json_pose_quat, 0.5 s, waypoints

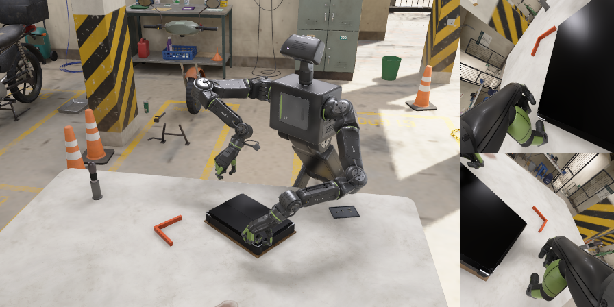R 436 -101 123, -2 -12 -99, 100 -6 -1, 20, tips 17 22 106, 17 71 107, 6 43 74, -10 40 66, -21 39 59. L 622 245 47, 20 9 -98, -65 76 -7, 22, tips 16 -21 106, 17 -72 107, 6 -44 74, -10 -40 65, -21 -39 59. Base. Camera 1630 1100 1147, -63 -62 -47, -70 72 -1
{"right": {"position": [0.436, -0.101, 0.123], "rotation": [0.038, 0.726, 0.685, -0.046], "gripper": 0.020, "thumb": [0.017, 0.022, 0.106], "index": [0.017, 0.071, 0.107], "middle": [0.006, 0.043, 0.074], "ring": [-0.010, 0.040, 0.066], "little": [-0.021, 0.039, 0.059]}, "left": {"position": [0.622, 0.245, 0.047], "rotation": [0.111, -0.350, 0.930, 0.005], "gripper": 0.022, "thumb": [0.016, -0.021, 0.106], "index": [0.017, -0.072, 0.107], "middle": [0.006, -0.044, 0.074], "ring": [-0.010, -0.040, 0.065], "little": [-0.021, -0.039, 0.059]}, "base": [0.000, 0.000, 0.000]}

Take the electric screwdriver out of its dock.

{"right": {"position": [0.463, -0.152, 0.150], "rotation": [0.014, 0.499, 0.866, -0.012], "gripper": 0.025, "thumb": [0.016, 0.019, 0.106], "index": [0.016, 0.074, 0.108], "middle": [0.006, 0.044, 0.073], "little": [-0.021, 0.039, 0.060]}, "left": {"position": [0.621, 0.243, 0.058], "rotation": [0.111, -0.349, 0.930, 0.006], "gripper": 0.021, "thumb": [0.017, -0.021, 0.107], "index": [0.017, -0.072, 0.108], "ring": [-0.010, -0.040, 0.066]}, "base": [0.000, 0.001, 0.000]}
